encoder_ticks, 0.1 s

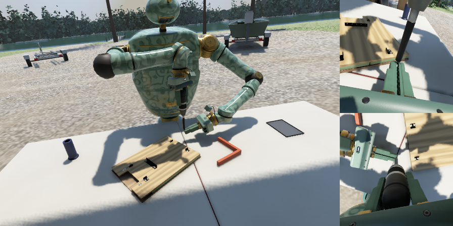R joints 102 9 -88 112 128 -111 103, 362 24 210, 2 0 -100, 58 -82 1, 35. L joints 44 50 -78 108 145 -28 88, 364 36 51, 4 -96 -27, -100 -5 0, 2. Torso joints 281. Base. Camera 1126 -124 534, -89 10 -44, 15 98 -9
3206,2156,1042,3325,3501,787,3223,35,2546,2615,1157,3279,3692,1729,3046,2,281,0,0,2048

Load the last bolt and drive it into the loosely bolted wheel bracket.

3211,2156,1038,3325,3502,791,3238,0,2545,2615,1158,3279,3692,1729,3045,0,281,0,0,2048
